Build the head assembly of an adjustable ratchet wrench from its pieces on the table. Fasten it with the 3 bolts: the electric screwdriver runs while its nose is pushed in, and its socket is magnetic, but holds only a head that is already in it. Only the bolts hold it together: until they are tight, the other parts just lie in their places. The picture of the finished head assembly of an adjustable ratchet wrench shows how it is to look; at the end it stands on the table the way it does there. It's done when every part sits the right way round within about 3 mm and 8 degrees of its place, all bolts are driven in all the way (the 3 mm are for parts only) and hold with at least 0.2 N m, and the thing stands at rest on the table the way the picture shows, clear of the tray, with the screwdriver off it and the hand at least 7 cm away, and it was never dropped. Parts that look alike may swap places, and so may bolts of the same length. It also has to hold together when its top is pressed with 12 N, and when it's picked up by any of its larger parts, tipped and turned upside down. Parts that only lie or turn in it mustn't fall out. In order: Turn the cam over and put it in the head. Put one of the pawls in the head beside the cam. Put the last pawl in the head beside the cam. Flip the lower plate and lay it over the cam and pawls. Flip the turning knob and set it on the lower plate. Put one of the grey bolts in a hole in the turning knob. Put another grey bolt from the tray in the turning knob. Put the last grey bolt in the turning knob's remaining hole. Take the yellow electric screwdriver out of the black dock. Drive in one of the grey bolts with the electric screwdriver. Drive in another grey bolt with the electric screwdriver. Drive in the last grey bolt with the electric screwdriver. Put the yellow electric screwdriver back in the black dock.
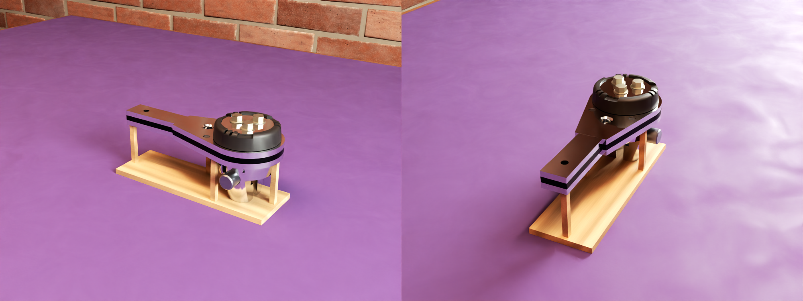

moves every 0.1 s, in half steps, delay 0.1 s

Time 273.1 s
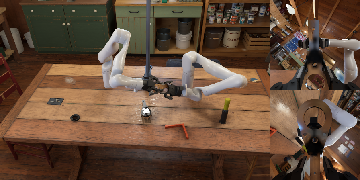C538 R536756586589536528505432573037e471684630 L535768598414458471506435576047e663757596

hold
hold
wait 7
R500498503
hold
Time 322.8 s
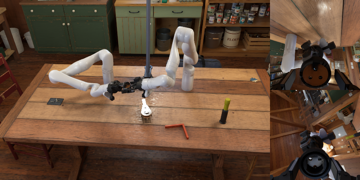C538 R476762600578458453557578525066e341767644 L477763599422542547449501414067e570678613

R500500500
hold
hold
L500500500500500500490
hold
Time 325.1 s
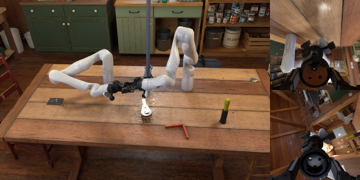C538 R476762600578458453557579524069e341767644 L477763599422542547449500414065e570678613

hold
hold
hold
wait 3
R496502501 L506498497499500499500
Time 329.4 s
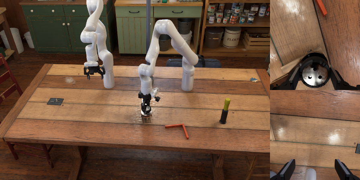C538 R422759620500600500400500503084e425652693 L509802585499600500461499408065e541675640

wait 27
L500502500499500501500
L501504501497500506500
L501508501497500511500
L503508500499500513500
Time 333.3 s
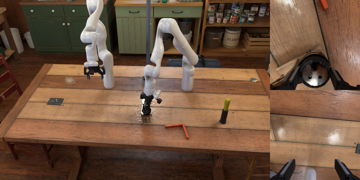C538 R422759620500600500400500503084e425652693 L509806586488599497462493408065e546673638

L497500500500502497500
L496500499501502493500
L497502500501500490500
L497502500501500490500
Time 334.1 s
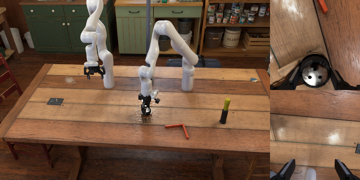C538 R422759620500600501400500503084e425652693 L508806586499600499461499408065e539677640

L500508500
L501508501
L501506501
hold
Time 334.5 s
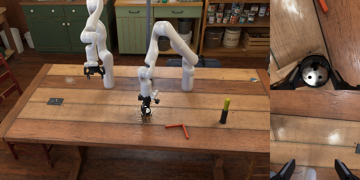C538 R422759620500600500400500503084e425652693 L508808586499600499461498408065e539677639

L500502500
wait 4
L500500500500500500515
hold
hold
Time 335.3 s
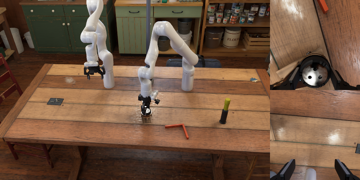C538 R422759620500600500400500503084e425652693 L508808586499600499461498408065e539677639

hold
hold
L500500500
hold
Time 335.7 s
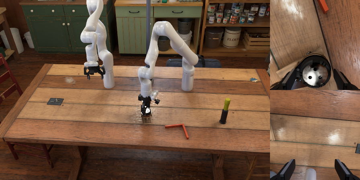C538 R422759620500600500400500503084e425652693 L508808586499600499461498408081e539677639

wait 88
R493504502501502501500 L500496500
R483508503500508503494 L500490500
R466518506500518506500 L500480500
R451526511502528510489 L503470503
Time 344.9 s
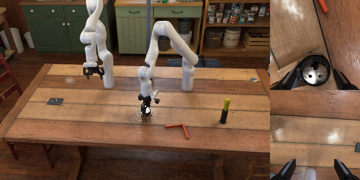C538 R418761620497600501400497509079e425652692 L509806586499600499461498408081e539676640

R431538517502536513500 L516462504
R416548521500544517494e494502483 L528456505
R408552523498548520500 L550454509
R413550524498548520494 L567452512
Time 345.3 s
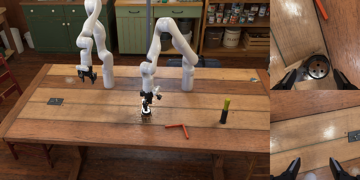C538 R401771624487599504409487539065e422652688 L514797587499600498461498408081e546670644

R414550523496546521500e492504470 L579454513
R410550521495546523494e499504460 L585454513501500499500
R410548521492546523500e501506456 L589454514
R411548523492546523492e498508451 L591456515
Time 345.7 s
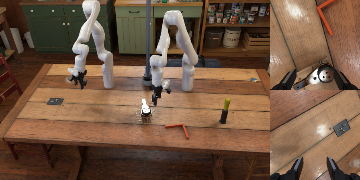C538 R382782628475597508431477568053e419653680 L532787590499600499461499408081e560662650

R414546520490544521500e502510443 L589456514
R416550521489544523500e502514432 L588456513
R420550520489542523494e506518425 L588458513
R425546520488538521500e510522421 L582462513
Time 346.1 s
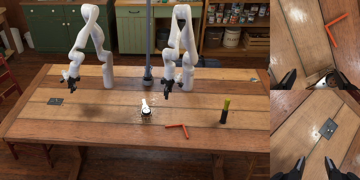C538 R364793632464593511461474588040e419657666 L552777593499600499461498408081e574656657

R427542518488536521493 L577462513
R428540520486536523500 L575464511501500499500
R430538518485534521500 L578464511
R425540520485534521494 L579464513
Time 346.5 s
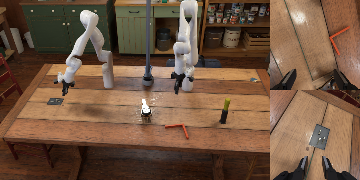C538 R347803637453587513493481598027e419663649 L570768596499600499461499408081e586653664

R421544518483536523500 L581458511
R420548520482536524495 L578458511
R421548518481534523500 L574462510
R434546517483528520497 L555472509
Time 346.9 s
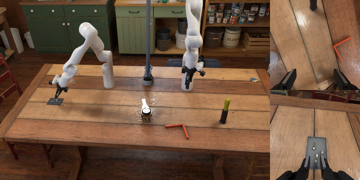C538 R332812640445582516518493598022e418679625 L585761599499600499461499408081e595652672

R456538511489518514500 L535484504501500499500
R476528505494508509500 L518492501
R489516500 L508496500
R497508500
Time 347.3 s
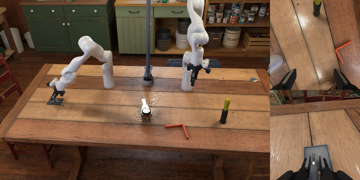C538 R325818642441579517527499596020e417691614 L590758599499600499461499408081e596651674

R500504500499500501500
R500504500
R500502497500500500500 L500500500
hold
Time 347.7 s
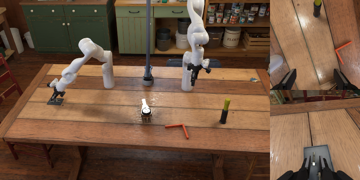C538 R325819642441579517527500596020e418693613 L590758599500600500461499408081e596651674

hold
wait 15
R500504500
R501510499
R501512499
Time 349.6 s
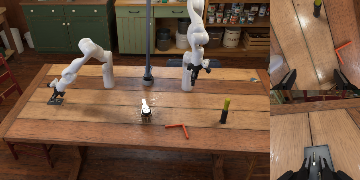C538 R325819642441579517527500596020e418694612 L590758599500600500461499408081e596651674

R500510497
R500510500
R500512500
R500510500
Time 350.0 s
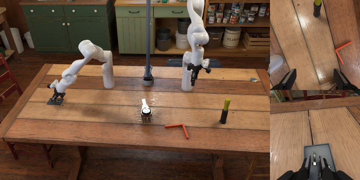C538 R325822642441579517527500596020e417696610 L590758599500600500461499408081e596651674

R499506499
R500504500
R500504500
hold
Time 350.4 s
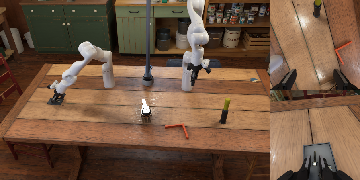C538 R325823641441579517527500596020e417698610 L590758599500600500461499408081e596651674

hold
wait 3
R500500500500500500487
hold
hold
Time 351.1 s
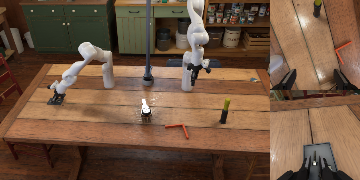C538 R325823641441579517527500596013e417698610 L590758599500600500461499408081e596651674

hold
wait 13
R500498500
R500492500
R507484498
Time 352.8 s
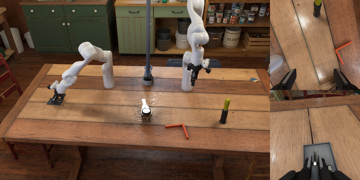C538 R325823641441579517527500596013e417697610 L590758599500600500461499408081e596651674

R515476495500498497500
R532474490500498492500
R551474485501498487500
R572476477503498483500
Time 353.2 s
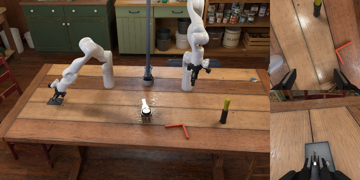C538 R330818640444581516526499597013e419686619 L590758599500600500461499408081e596651674

R591480469502496477500
R600484466502496474500e482426591
R600488468500496475500
R598490470500496475500
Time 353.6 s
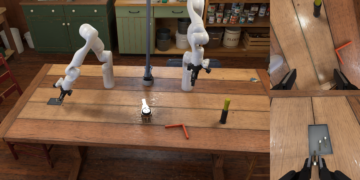C538 R350814634456589516522494597013e418671636 L590758599500600500461499408081e596651674

R600490471500496475500
R600490471500494475500
R597488471500494475500
R600486468500496475500
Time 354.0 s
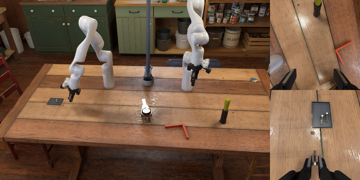C538 R371812628471595513516491598013e418665646 L590758599500600500461499408081e596651674

R601488467500496475500e486486531
R603490468500494475500
R601488470498494473500
R601488470497494475500
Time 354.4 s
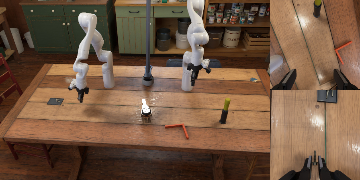C538 R393809621487598512510489599013e417662652 L590758599500600500461499408081e596651674

R600488468497494475500
R603488466498494473500
R608484463497494472500
R610486461495496473500
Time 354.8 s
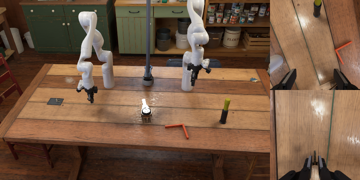C538 R418805614506599510503490599013e417662653 L590758599500600500461499408081e596651674

R607488464495496473500
R603490466497494475500
R600490468495494476500e484510485
R601488467494494475500
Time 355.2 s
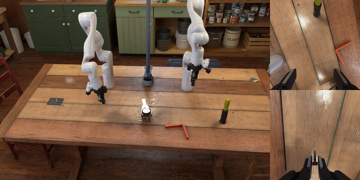C538 R437803608521597508498492600013e416663651 L590758599500600500461499408081e596651674

R601486467494496475500
R601486467494496475500
R601488467494496475500
R598488467492496476500
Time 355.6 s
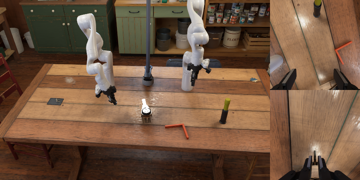C538 R461799600539592505492498600013e414665646 L590758599500600500461499408081e596651674

R601486467492496476500
R601484467492496476500
R601486470492496476500e482530458
R603486466491496475500
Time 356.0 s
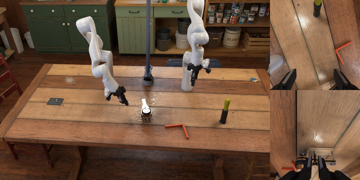C538 R480796595551586502489504599013e413670639 L590758599500600500461499408081e596651674

R607486464491496475500
R603490466492496476500
R587498473493498479500
R562506479494500483500
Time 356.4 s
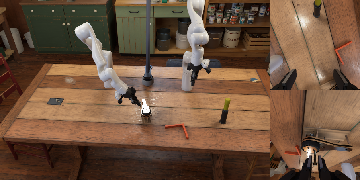C538 R502793588565576500486511598013e412678629 L590758599500600500461499408081e596651674

R541512487497500489500
R522512491497500494500
R510512496
R501508499
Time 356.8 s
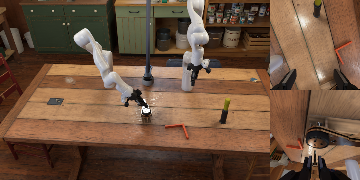C538 R510795586570572499486515598013e411683624 L590758599500600500461499408081e596651674

R497506500
hold
R499502499
hold
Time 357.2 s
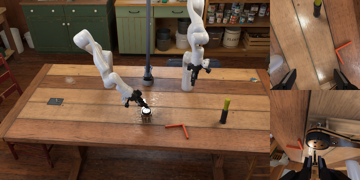C538 R509796586570572498487515598013e410683624 L590758599500600500461499408081e596651674

hold
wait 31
R500502500
R501506499501502501500
R501508499
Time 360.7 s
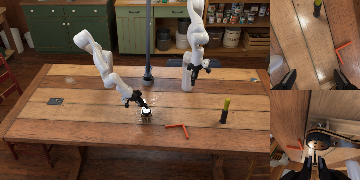C538 R509797585569572498487514598013e411683623 L590758599500600500461499408081e596651674

R501508499501502504500
R499508499
R500506500
R499506499
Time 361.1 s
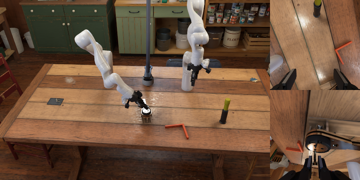C538 R509799585568573498488514598013e412683623 L590758599500600500461499408081e596651674

R500506500
hold
R499502501
hold
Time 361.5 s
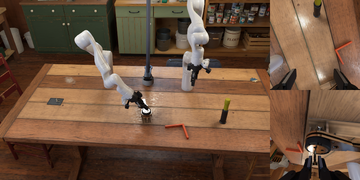C538 R509799585568573498488514598013e412684622 L590758599500600500461499408081e596651674

R499502501
R500502503
R500504503
R501506501
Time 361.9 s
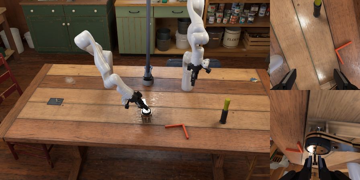C538 R509800585568573498488514598013e412684622 L590758599500600500461499408081e596651674

R501506501
R500504500504500501500
R500504500507500501500
R501504499510500501500
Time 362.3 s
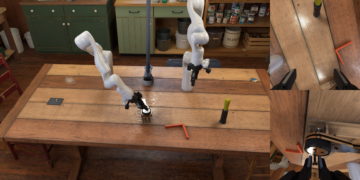C538 R509801585568574500488511599013e413685621 L590758599500600500461499408081e596651674

R501506499513500501500
R501504499513500501500
R501504499513500501500
R500504497510500501500
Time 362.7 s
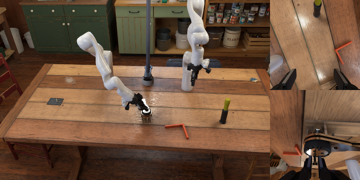C538 R510802584567574507488502599013e417686619 L590758599500600500461499408081e596651674

R500504497507500501500
R499502499504500501500
hold
hold
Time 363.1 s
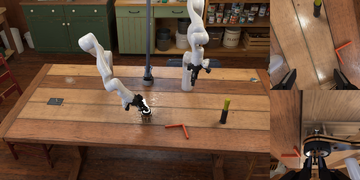C538 R510802584566574510488498599013e419687618 L590758599500600500461499408081e596651674

hold
hold
R500498500500500500514
R500498500500500500507
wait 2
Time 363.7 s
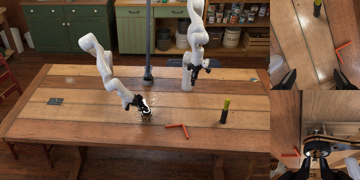C538 R509802584566574510488498599027e418686618 L590758599500600500461499408081e596651674

hold
hold
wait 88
R500498500
R497492500
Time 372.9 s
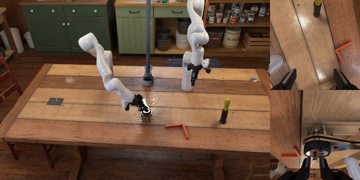C538 R510802584566574510488498599020e419686618 L590758599500600500461499408081e596651674

R490486499
R476482502496496501500
R459484508490490502503
R442490517485482505503
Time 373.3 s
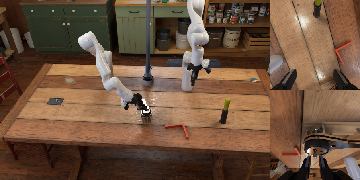C538 R506799584566575509486500599020e416683622 L590758599500600500461499408081e596651674

R425498525479474505497e454482531
R409508531473466508500
R397512532470464510500
R402510536472462509500
